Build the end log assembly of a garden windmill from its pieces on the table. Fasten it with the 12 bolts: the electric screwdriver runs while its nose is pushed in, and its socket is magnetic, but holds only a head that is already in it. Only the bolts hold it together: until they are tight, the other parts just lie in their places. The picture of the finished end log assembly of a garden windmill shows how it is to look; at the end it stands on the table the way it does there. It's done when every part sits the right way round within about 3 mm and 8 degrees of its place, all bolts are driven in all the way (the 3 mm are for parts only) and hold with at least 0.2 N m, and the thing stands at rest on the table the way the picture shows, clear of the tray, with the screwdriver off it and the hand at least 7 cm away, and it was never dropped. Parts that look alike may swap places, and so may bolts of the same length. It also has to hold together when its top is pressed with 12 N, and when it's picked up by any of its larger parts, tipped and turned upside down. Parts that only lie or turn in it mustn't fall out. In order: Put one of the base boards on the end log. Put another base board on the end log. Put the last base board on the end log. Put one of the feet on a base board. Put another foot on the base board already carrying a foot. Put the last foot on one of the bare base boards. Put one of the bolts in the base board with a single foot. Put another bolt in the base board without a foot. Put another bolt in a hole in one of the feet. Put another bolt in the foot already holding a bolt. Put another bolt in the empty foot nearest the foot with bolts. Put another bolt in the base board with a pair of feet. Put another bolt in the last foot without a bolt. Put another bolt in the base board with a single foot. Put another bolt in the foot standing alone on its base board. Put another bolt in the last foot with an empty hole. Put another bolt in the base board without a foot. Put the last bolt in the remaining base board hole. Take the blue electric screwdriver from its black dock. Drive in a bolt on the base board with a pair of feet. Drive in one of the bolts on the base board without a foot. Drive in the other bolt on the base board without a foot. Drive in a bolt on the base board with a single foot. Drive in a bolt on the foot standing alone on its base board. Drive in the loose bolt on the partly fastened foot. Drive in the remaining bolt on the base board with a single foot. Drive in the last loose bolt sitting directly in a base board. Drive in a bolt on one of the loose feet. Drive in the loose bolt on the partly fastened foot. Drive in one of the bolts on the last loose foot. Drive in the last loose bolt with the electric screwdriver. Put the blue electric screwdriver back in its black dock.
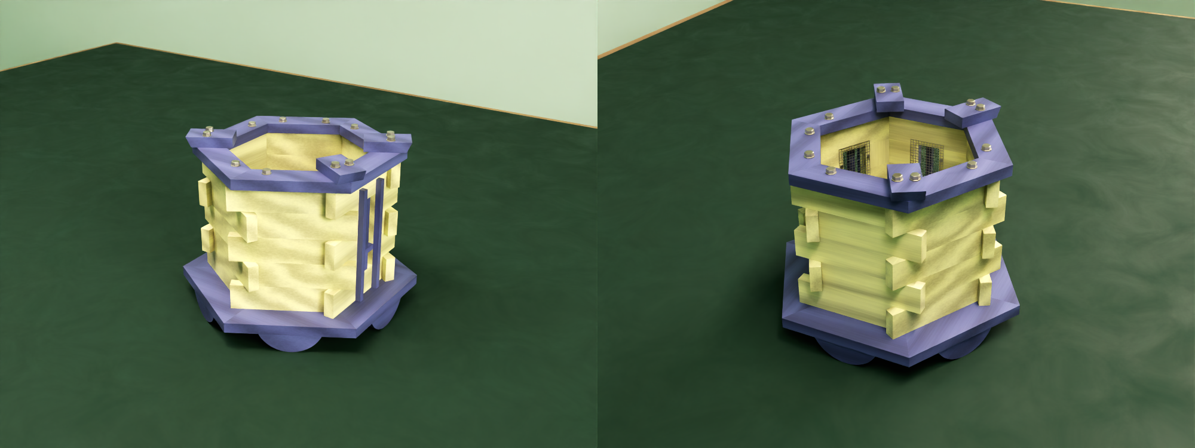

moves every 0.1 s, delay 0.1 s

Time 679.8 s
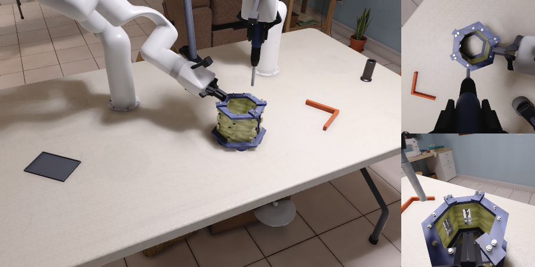C538 R517668508584536458452511413000e395574527 L542617514500600501405500531034e568564617

hold
hold
hold
hold
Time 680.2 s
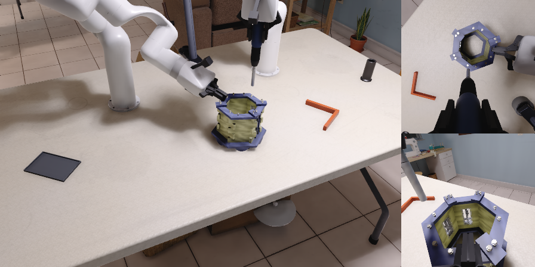C538 R517668508583536458452511413000e395574527 L542617514500600501405500531034e568564617

hold
hold
hold
hold
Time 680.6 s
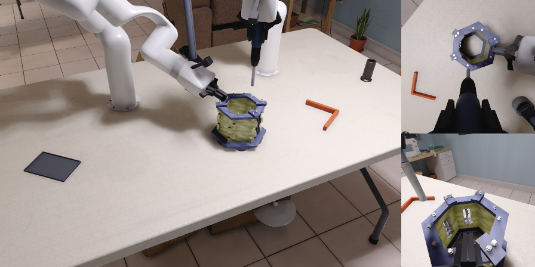C538 R517668508583536458452511413000e395574527 L542617514500600501405500531034e568564617

hold
hold
hold
hold
